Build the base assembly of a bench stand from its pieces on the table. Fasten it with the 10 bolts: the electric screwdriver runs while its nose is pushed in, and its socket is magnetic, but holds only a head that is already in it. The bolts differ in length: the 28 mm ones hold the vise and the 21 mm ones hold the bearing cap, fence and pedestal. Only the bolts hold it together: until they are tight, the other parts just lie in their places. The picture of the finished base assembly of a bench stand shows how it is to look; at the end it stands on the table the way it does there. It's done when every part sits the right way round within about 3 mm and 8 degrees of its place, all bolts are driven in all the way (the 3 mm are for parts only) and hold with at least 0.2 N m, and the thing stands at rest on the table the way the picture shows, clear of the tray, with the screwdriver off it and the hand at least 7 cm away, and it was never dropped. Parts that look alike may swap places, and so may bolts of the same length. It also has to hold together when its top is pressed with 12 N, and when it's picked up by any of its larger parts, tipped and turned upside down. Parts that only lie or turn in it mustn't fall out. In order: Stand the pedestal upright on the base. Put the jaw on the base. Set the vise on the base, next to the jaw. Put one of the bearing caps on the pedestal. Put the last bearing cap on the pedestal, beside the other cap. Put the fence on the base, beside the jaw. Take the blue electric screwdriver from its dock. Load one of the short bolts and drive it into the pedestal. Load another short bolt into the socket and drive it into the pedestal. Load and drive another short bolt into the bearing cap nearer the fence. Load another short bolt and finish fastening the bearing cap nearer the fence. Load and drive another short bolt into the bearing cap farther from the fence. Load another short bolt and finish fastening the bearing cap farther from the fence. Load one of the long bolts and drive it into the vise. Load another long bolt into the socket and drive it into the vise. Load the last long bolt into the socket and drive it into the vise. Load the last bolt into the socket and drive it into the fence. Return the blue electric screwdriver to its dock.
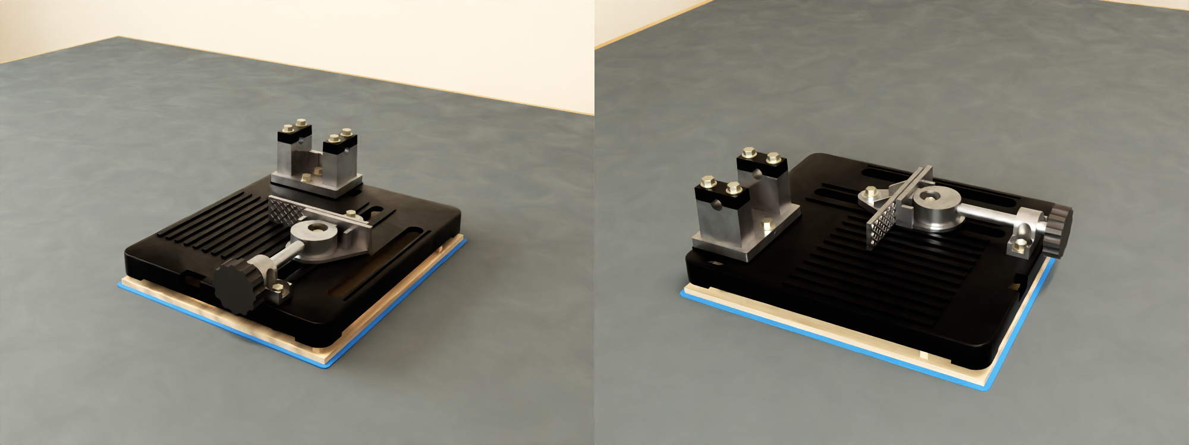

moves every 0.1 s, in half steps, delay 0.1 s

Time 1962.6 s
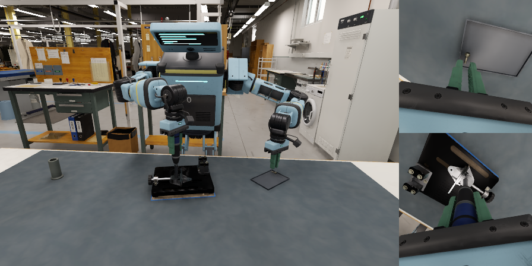C519 R479588442500600500444500417031e421537493 L587621475500600500417500443013e629556538

hold
hold
hold
hold
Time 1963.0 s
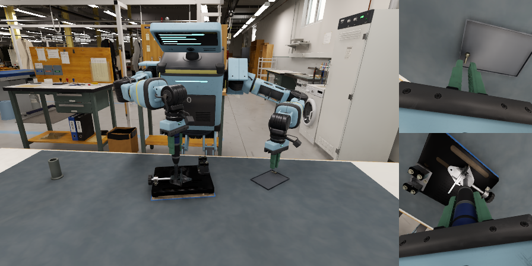C519 R479588442500600500444500417031e421537493 L587621475500600500417500443013e629556538

Re503536503
hold
hold
hold
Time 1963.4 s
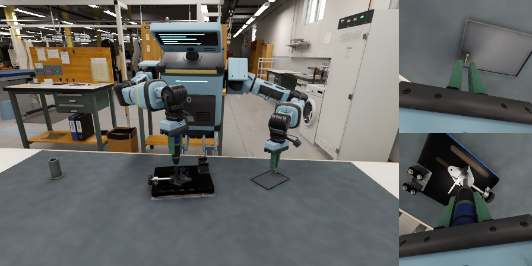C519 R479588442500600500444500417031e422541493 L587621474500600500417500443013e629556538

hold
hold
L500510500500502500500
L499524498500504500500
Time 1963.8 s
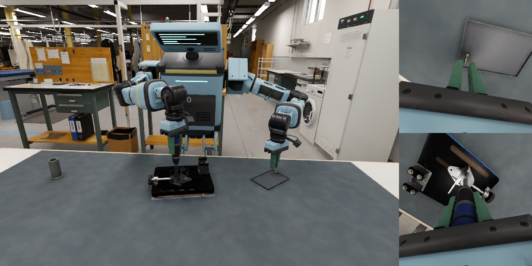C519 R479588442500600500444500417031e422541493 L587621474500600500417500444013e629556538

L499528498500504500500
L497522499
R500510500 L497512497
L494504496
